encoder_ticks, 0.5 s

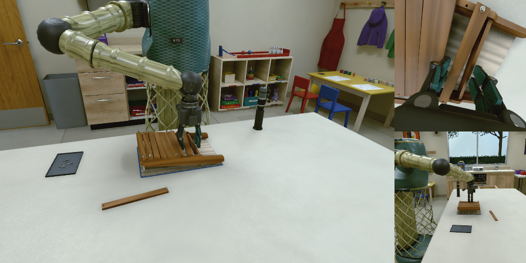R joints 83 24 74 105 78 74 71, 649 44 63, 0 -1 -100, -21 98 -1, 52. Torso joints 719. Base. Camera 1463 4 517, -89 8 -45, 8 100 2
2990,2327,2894,3237,2940,2892,2853,52,719,0,0,2048

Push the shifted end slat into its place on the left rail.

3008,2316,2892,3241,2952,2917,2863,55,719,0,0,2048
